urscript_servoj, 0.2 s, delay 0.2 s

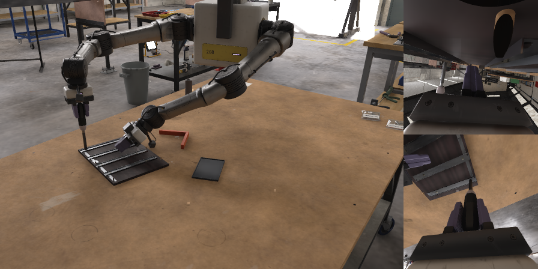R joints 77 51 -81 75 82 -88 -26, 604 -400 171, 0 -1 -100, 77 -64 0, 27. L joints 71 -14 -113 55 27 -27 -107, 577 -258 41, 56 -57 -60, 72 70 0, 0. Torso joints 319. Base. Camera 1666 468 705, -85 -31 -43, -35 94 2
servoj([1.3471, 0.8837, -1.4117, 1.3158, 1.4363, -1.5323, -0.4507]) # right
rq_move(182) # right
servoj([1.2352, -0.2485, -1.9792, 0.9619, 0.4699, -0.4763, -1.8706]) # left
rq_move(255) # left
set_torso([0.319])
set_base([0.000, 0.000, 0.0000])

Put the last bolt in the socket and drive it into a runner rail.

servoj([1.3438, 0.8843, -1.4151, 1.3188, 1.4296, -1.5274, -0.4471]) # right
rq_move(254) # right
servoj([1.2352, -0.2474, -1.9784, 0.9644, 0.4683, -0.4778, -1.8693]) # left
